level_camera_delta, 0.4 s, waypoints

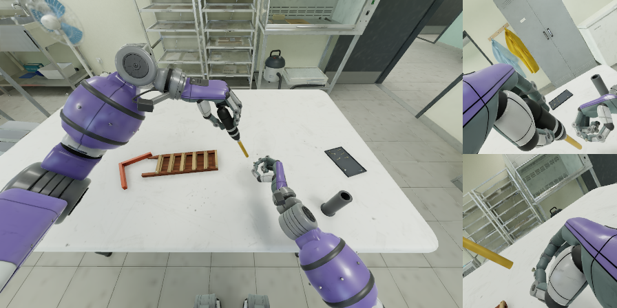R 82 438 321, -72 33 61, 60 -15 79, 0, tips 18 39 107, 19 51 108, 6 43 70, -10 41 62. L -6 260 330, 43 90 3, -90 43 -10, 22, tips 15 -25 124, 24 -62 125, 6 -61 126, -10 -43 56. Base. Head 0 50. Camera 1308, 0 77 64, 100 0 0

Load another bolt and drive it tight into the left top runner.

R475493508502507509501t500502499i500498498m500500500r500500500 L500499500500500500485t502477493i497510496m500512494r500500500
